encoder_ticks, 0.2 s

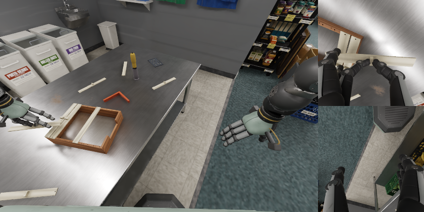R joints 137 68 -130 137 -81 14 64, 368 -326 193, 0 0 -100, 0 100 0, 126, tips 0 -75 145, 23 74 147, 0 74 147, -23 74 147. L joints 115 76 -122 75 -84 8 7, 457 623 133, 0 0 -100, -16 99 0, 2, tips 0 12 144, 23 -78 145, 0 -8 146, -23 -78 145. Torso joints 682. Base. Camera 132 2 646, 66 1 -75, 2 -100 0
3607,2821,568,3602,1121,2210,2774,126,0,-75,145,23,74,147,0,74,147,-23,74,147,3357,2912,659,2901,1090,2136,2130,2,0,12,144,23,-78,145,0,-8,146,-23,-78,145,682,0,0,2048

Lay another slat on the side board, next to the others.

3615,2821,572,3601,1115,2220,2772,126,0,-75,145,23,74,147,0,74,147,-23,74,147,3388,2887,640,2945,1085,2147,1930,0,0,1,140,23,-79,145,0,10,137,-23,-78,145,677,0,0,2048
